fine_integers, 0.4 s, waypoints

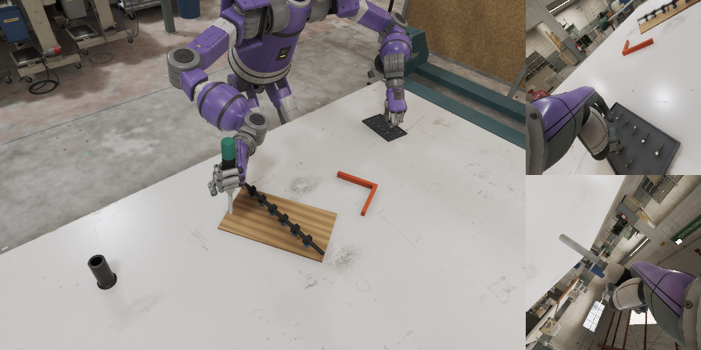R 588 -600 1008, -1 -100 1, 100 -1 0, 0, tips 35 63 103, 20 37 69, 5 36 68, -9 33 63. L 452 203 784, 3 -1 -100, -90 44 -3, 3, tips 17 -34 106, 18 -60 108, 7 -44 74, -10 -40 66. Base. Camera 1149 -800 1596, -61 39 -69, 53 85 1
58778,-59975,100776,12102,12024,-12202,0,3536,6321,10299,1996,3700,6870,523,3644,6845,-940,3321,6288,45158,20317,78417,-16459,26556,-368,318,1743,-3363,10616,1812,-5980,10760,655,-4381,7394,-985,-4025,6606,0,0,0

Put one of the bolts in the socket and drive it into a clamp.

58761,-59957,100841,12089,12133,-12086,0,3416,6448,10199,2151,4591,5757,484,4340,5741,-1033,4309,5362,45030,19821,77829,-16344,26632,-363,292,1745,-3346,10620,1769,-5966,10754,651,-4392,7416,-991,-4012,6575,3,-65,9
